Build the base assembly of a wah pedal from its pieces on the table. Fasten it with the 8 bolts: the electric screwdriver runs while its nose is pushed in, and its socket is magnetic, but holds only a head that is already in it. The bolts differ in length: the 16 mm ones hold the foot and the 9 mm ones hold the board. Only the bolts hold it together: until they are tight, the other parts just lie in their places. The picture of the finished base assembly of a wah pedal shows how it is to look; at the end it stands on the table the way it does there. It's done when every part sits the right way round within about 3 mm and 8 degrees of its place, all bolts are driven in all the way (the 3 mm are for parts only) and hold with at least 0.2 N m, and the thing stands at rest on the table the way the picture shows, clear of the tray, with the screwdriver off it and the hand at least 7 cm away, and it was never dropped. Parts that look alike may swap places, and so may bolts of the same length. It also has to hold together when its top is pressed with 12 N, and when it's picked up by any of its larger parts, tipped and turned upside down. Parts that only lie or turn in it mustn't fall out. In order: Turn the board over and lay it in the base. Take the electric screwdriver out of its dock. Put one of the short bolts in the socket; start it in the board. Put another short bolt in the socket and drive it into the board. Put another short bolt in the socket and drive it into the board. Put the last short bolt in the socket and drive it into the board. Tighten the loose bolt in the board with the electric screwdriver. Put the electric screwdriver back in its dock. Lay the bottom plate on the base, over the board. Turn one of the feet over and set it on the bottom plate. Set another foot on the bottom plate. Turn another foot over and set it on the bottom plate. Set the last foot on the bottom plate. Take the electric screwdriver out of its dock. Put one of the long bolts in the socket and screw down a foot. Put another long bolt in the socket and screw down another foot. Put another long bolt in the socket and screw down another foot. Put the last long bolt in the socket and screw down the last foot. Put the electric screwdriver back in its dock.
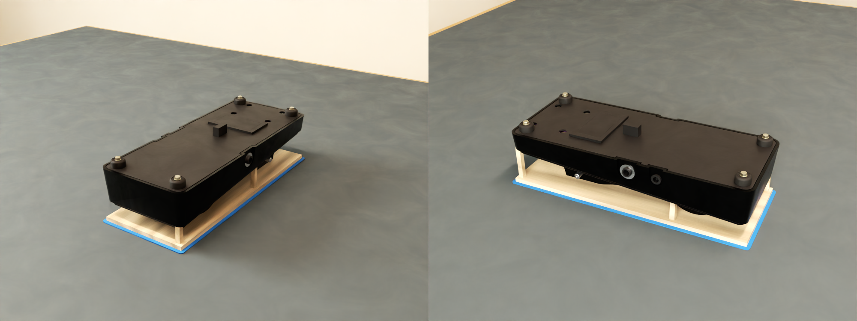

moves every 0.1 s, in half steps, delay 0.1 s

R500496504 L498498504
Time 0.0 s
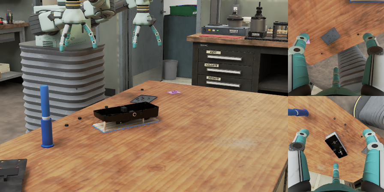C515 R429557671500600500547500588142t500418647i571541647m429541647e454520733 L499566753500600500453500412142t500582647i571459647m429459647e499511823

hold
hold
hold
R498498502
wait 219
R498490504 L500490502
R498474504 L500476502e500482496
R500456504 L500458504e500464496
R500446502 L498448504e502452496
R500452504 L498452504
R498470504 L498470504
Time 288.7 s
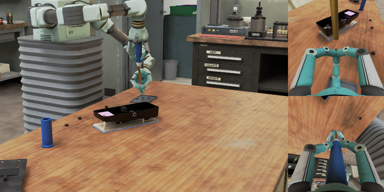C515 R495578727502596527421485559023t500482645i516509646m481511646e428527685 L496620738488539409411455493000t500508632i506496632m494497632e493592862

Rt501524486
Rt501524486
Rt501524486
Rt501524486
Rt501524486
Rt501524486
Rt501524486
Rt501524486
Rt501524486
Rt501524486
Rt501524486
Rt501524486
Rt501524486
Rt501524486
Rt501524486
Rt501524486
Rt501524486
Rt501524486
Rt501524486
Rt501524486
Rt501524486
Rt501524486
Rt501524486
Rt501524486
Rt501524486
Rt501524486
Rt501524486
Rt501524486
Rt501524486
R498506502t501524486
R500520500t501524486
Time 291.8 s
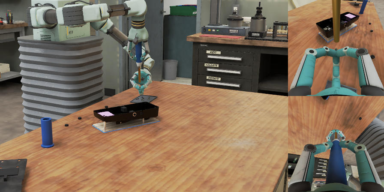C515 R495578727502596527421485559023t500482645i516509646m481511646e428527685 L496620737487538408411454493000t500508632i506496632m494497632e492593861

R500530500t501524486
R500528502t501524486
R498516504t501524486
Rt501524486
Rt501524486
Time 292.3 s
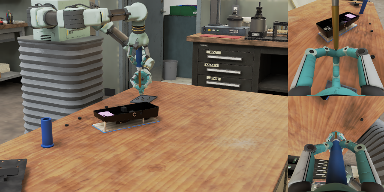C515 R495583727502596527421485559023t500482645i516509646m481511646e428530685 L496620737487538408411454493000t500508632i506496632m494497632e492593861

R498496502t501524486
Rt501524486
Rt501524486
Rt501524486
Rt501524486
Rt501524486
Rt501524486
Rt501524486
Rt501524486
Rt501524486
Rt501524486
Rt501524486
Rt501524486
Rt501524486
Rt501524486
Rt501524486
Rt501524486
Rt501524486
Rt501524486
Rt501524486
Rt501524486
Rt501524486
Rt501524486
Rt501524486
R496500502t501524486
R496502502t501524486
R496506502t501524486
R498504502t501524486
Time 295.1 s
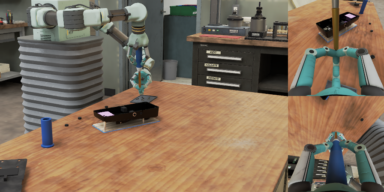C515 R495584727502596527421485559023t500482645i516509646m481511646e428531685 L496620737487538408411454493000t500508632i506496632m494497632e492593861

R500504502t501524486
R500500502t501524486
Rt501524486
R498496504t501524486
Rt501524486
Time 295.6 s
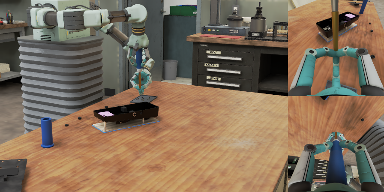C515 R495585727502596527421485559023t500482645i516509646m481511646e428531685 L496620737487538408411454493000t500508632i506496632m494497632e492593861

R496496504t501524486
R494496503t501524486
R494498501t501524486
R494498499t501524486
R496498498t501524486
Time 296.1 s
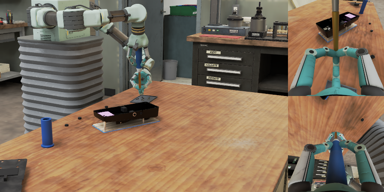C515 R495585727503596527421486559023t500482645i516509646m481510646e428531685 L496620737487538408411454493000t500508632i506496632m494497632e492593861

R498498498t501524486
R500498498t501524486
R502498500t501524486
R502498504t501524486
R501496506t501524486
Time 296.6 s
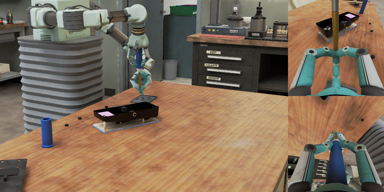C515 R495585727502596528421485559023t500482645i516509646m481510646e428531685 L496620737487538408411454493000t500508632i506496632m494497632e492593861

R497496508t501524486
R493496507t501524486
R492496505t501524486
R492498501t501524486
R494498498t501524486
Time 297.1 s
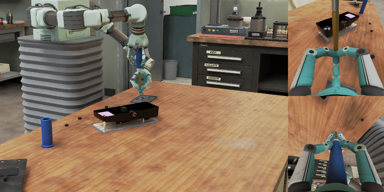C515 R495585727502596527421486559023t500482645i516509646m481510646e428531685 L496620737487538408411454493000t500508632i506496632m494497632e492593861

R496500496t501524486
R498498496t501524486
R502498496t501524486
R504498500500494498500t501524486
R506498504499480494500t501524486m532483478
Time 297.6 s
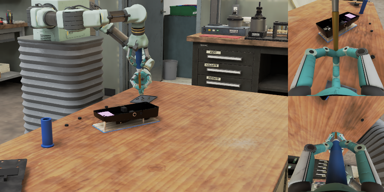C515 R495585726502596528421485559023t500482645i516509646m481510646e428532685 L496620737487538408411454493000t500508632i506496632m494497632e492593861

R501496508497466490500t501524486
R497494510497456488500t501524486i467482474
R493494507497454488500t501524486
R492496503499454486500t501524486
R494498499499456486500t501524486
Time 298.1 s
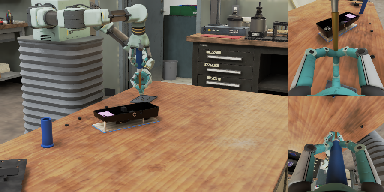C515 R495585727502596526406493533023t500482645i516509646m481510646e428530685 L496620737487538408411454493000t500508632i506495632m494497632e492593861

R496498498501456488500t501524486
R500498500499450488500t501524486
R500498500499440484500t501524486
R500498502498430480500t501524486
R498496502498424478500t501524486
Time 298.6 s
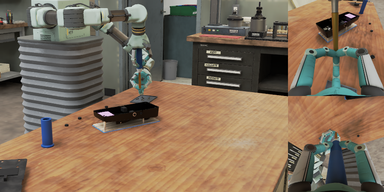C515 R495585727503596527400505493023t500482645i516509646m481510646e428529685 L496620737487538408411454493000t500508632i506496632m494497632e492593861

R498496504498422480500t501524486
R498496502498422480500t501524486
R500498502498422480500t501524486
R500498502498422478500t501524486
R498498504498420478500t501524486
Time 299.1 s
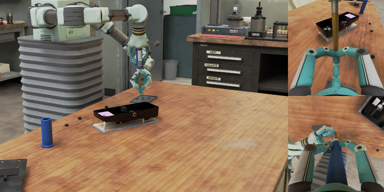C515 R496585727502596527422519440023t500482645i516509646m481510646e428528686 L496620737487538408411454493000t500508632i506496632m494497632e492593861

R498496504498420478500t501524486
R498496504498432482500t501524486
R498496502499458488500t501524486 Lt500497498i496503497m505502497
Rt501524486 Lm504502498
Rt501524486
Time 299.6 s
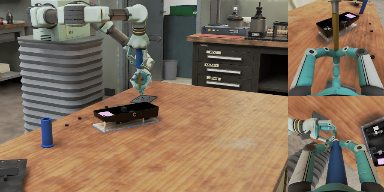C515 R496585728502596528457526414023t500482645i516509646m481510646e428527686 L496620737487538408411454493000t500508632i506496632m494497632e492593861

Rt501524486
Rt501524486i467483474
Rt501524486e507490507
Rt501524486
Rt501524486
Rt501524486
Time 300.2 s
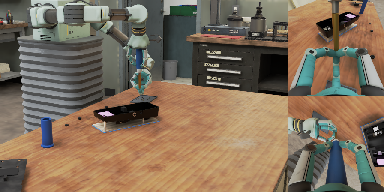C515 R496585727502596528457526414023t500482645i516509646m481510646e428526686 L496620737487538408411454493000t500508632i506496632m494497632e492593861

Rt501524486
Rt501524486
Rt501524486
Rt501524486 Lt500498499i497503498m503501498
Rt501524486 Li498502498m502500499
Rt501524486 Lt500499499i498502499
Rt501524486 Li499502499
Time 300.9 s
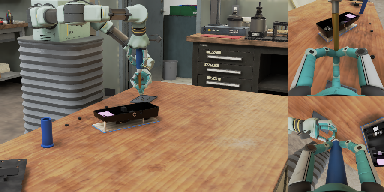C515 R496585727502596528457526414023t500482645i516509646m481510646e428525686 L496620737487538408411454493000t500508632i506496632m493497632e492593861

Rt501524486 Lm501500499
R498492500t501524486 Lt500499500m501500500
R498488500t501524486
R496484498t501524486 Li499501500
R496480498498506502500t501524486 Li499501499
R496478496499520506500t501524486
R496478496499534510500t501524486m532484478
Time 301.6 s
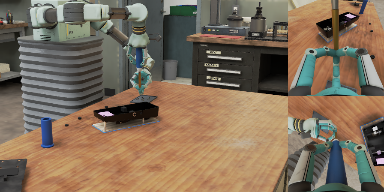C515 R496583727502596527455525414023t500482645i516509646m481510646e428524686 L496620737487538408411454493000t500508633i507496633m493497633e492593861

R496480496501544512500t501524486
R498482498501538512500t501524486
R498488498501524508500t501524486
Rt501524486
Rt501524486
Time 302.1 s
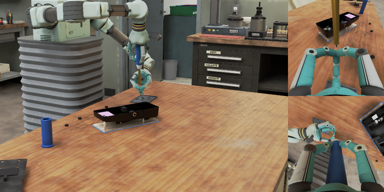C515 R496580726502596528434522428023t500482645i516509646m481511646e428523686 L496620737487538408411454493000t500508633i507496633m493497633e492593861

Rt501524486
Rt501524486
Rt501524486
Rt501524486
Rt501524486
Rt501524486
Rt501524486
Rt501524486
Rt501524486
Rt501524486
Rt501524486
Rt501524486
Rt501524486
Rt501524486m531483478
Rt501524486
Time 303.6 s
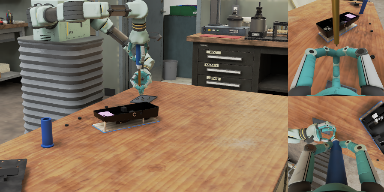C515 R496580726501596528434522428023t500482645i516509646m481511646e428523686 L496620737487538408411454493000t500508633i507496633m493497633e492593861

Rt501524486
Rt501524486
Rt501524486
Rt501524486
Rt501524486
Rt501524486
Rt501524486
Rt501524487
Rt501524487
Rt501524487
Rt501524486
Rt501524486
Rt501524486
Rt501524486
Rt501524486
Rt501524487
Rt501524487
Rt501524487
Rt501524486
Rt501524486i466482474
Rt501524486
Rt501524486
Rt501524486
Rt501524486
Rt501524486
Rt501524486
Rt501524486
Rt501524486
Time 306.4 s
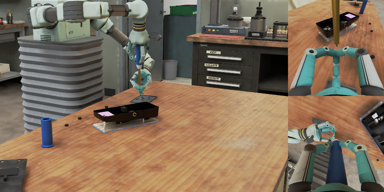C515 R496580726501596528434522428023t500482646i516509646m481511646e428523686 L496620737487538408411454493000t500508633i507496633m493497633e492593861

Rt501524486
Rt501524486
Rt501524486
Rt501524486
Rt501524486
Rt501524486
Rt501524486
Rt501524486
Rt501524486
Rt501524486m532484479
Rt501524486
Rt501524486
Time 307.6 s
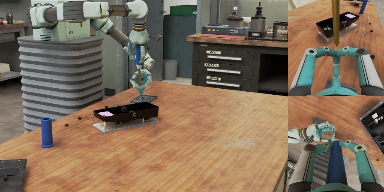C515 R496580726501596528434522428023t500482646i516509646m481511646e428523686 L496620737487538408411454493000t500508633i507496633m493497633e492593861

Rt501524486
Rt501524486
Rt501524486
Rt501524486
Rt501524486
Rt501524486
Rt501524486
Rt501524486
Rt501524486
Rt501524486
Rt501524486
Rt501524486
Rt501524486
Rt501524486
Rt501524486
Rt501524486i466483474
Rt501524486
Rt501524486
Rt501524486
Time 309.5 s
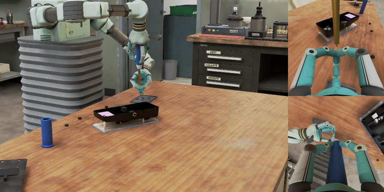C515 R496580726501596528434522428023t500482646i516509646m481511646e428523686 L496620737487538408411454493000t500508633i507496633m493497633e492593861

Rt501524486
Rt501524486
Rt501524486
Rt501524486
Rt501524486
Rt501524486
Rt501524486 L499494508t500500499i500500499m501500499
Rt501524486 L500490518t500503500i502499500m498498500
R492496495t501524486m532483478 L501486530501502492500t500505500i505497500m496497500
R487496487498500500500t501524486 L503482540501506484500t500505500i505497500m495496500
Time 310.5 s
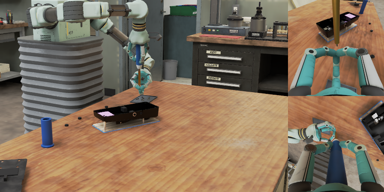C515 R496580726501596528434522428023t500482646i516509646m481511646e428523686 L496619739487538408411454493002t500510633i508496633m492496632e493592863

R475498466496500500500t501524486 L504484545505514468500
R464498447492500499500t501524486 L504486543506522454500
R452500424490500501500t501524486 L503492534507530440500
R443500409486500501500t501524486 L504496526508534432500
R436502398484500503500t501524486 L502498520508538428500
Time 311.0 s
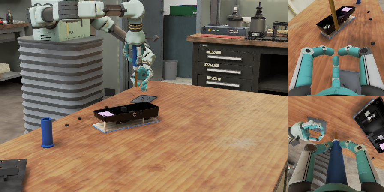C515 R489581716501597523434518428023t500482646i516509646m481511646e419521680 L498617747487545411402482505012t500514632i512493633m488493632e496586869

R434502396484500501500t501524486 L502500518510542427500
R432502396484500503500t501524486 L502500518510544427500
R434500396484500503500t501524486 L502500518510546429500
R432500396484500503500t501524486m532484478 L502500520510548431500
R432502396484500503500t501524486 L504500520510550433500
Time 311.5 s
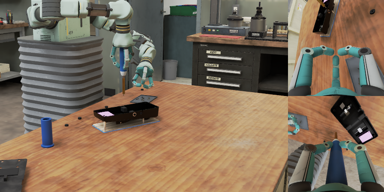C515 R475582692500599512433509426023t500482646i516509646m481511646e404519673 L499618751488557419413533536012t500514632i512493633m488493632e501579869

R436506400484500501500t501524486 L502502520509552435500
R443510409486500501500t501524486 L502502518511554437500
R454514426488500501500t501524486 L502502518511556437500
R464518445490500501500t501524486 L504500518511558439500
R477518466t501524486 L504502520509560441500
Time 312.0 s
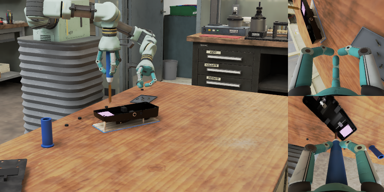C515 R463585672499600502433501426023t500482645i516509646m481511646e392520669 L500619755488569429458562567012t500514632i512493633m488493632e505571868

R485516483t501524486 L504500520511562443500
R492510495t501524486 L504502520511564445500
Rt501524486 L504500520510564447500
Rt501524486 L504502520510566449500
Rt501524486 L504500520510568451500
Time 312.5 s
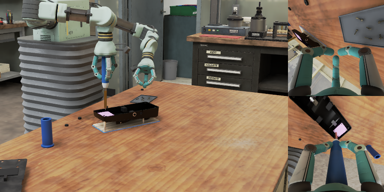C515 R461589668499600500433499425023t500482646i516509646m481511646e391521669 L501621760489579440520561577012t500514632i512493633m488493632e508565865

Rt501524486 L502502518512570451500
Rt501524486 L502502518512570453500
Rt501524486 L502502518512572455500
Rt501524486 L504502518511572459500
Rt501524486 L504502520511574461500
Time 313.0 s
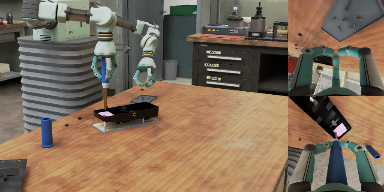C515 R461589668499600500433499426023t500482645i516509646m481511646e391521669 L502622764490587453574538555012t500514632i512493633m488493632e510560861

Rt501524486 L504502520511576463500
Rt501524486 L504500520513576465500
Rt501524486 L504502518513578467500
Rt501524486i467482473 L504502518512578471500
Rt501524486 L504502518512580473500
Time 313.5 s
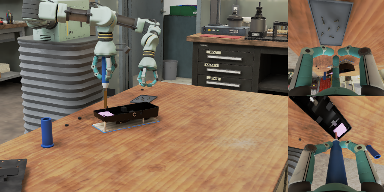C515 R461589668499600500433499425023t500482645i516509646m481511646e391521669 L504623768491594466599511506012t500514632i512493633m488493632e511556857

Rt501524486i467482474 L502502520512580475500
Rt501524486 L502502520514580477500
Rt501524486 L504504520514578479500
Rt501524486 L504508520514576481500
Rt501524486 L504518522511566487500
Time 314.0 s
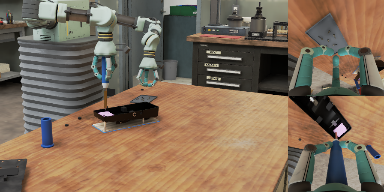C515 R461589668499600500433499425023t500482646i516509646m481511646e391521669 L505624772492598481586497449012t500514632i512493633m488493632e511555852

Rt501524486 L504530524509554491500
Rt501524486 L504540524506536495500
Rt501524486 L504546522502520496500
Rt501524486 L504540518500508498500
Rt501524486 L503532516
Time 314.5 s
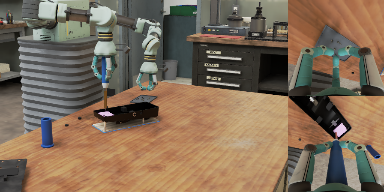C515 R461589668499600500433499426023t500482646i516509646m481511646e391521669 L506632776493599489565496424012t500514632i512493633m488493632e510559853

Rt501524486 L501518510
Rt501524486 L499508506
Rt501524486
Rt501524486
Rt501524486i466482474
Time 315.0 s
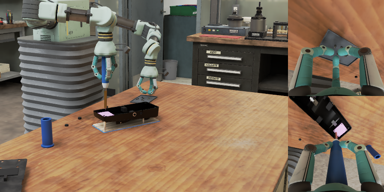C515 R461589668499600500433499425023t500482646i516509646m481511646e391521669 L506636778493599489565496424012t500514632i512493633m488493632e510561853

Rt501524486
Rt501524486
Rt501524486
Rt501524486
Rt501524486
Rt501524486
Rt501524486
Rt501524486
Rt501524486
Rt501524486
Rt501524486
Rt501524486
Rt501524486
Rt501524486
Rt501524486
Rt501524486
R501496506t501524486
R505500510t501524486
